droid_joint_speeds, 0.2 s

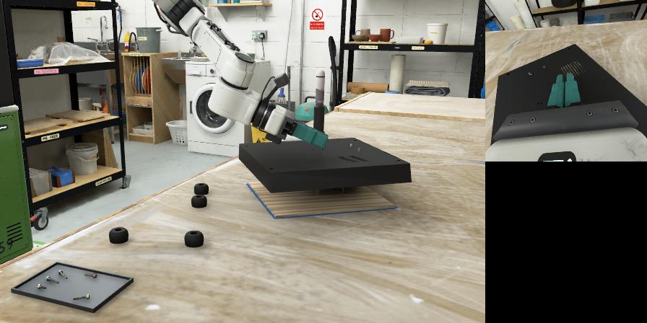R joints -90 64 128 112 26 -54 81, 777 233 139, 86 32 -39, 35 -94 0, 6. Torso joints 567. Base. Camera 1128 -801 375, -45 85 -26, 88 47 0

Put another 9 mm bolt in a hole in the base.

[-0.12, 0.05, 0.08, -0.09, 0.14, 0.16, -0.12, 1.00, 0.000, 0.000, 0.000, 0.00]
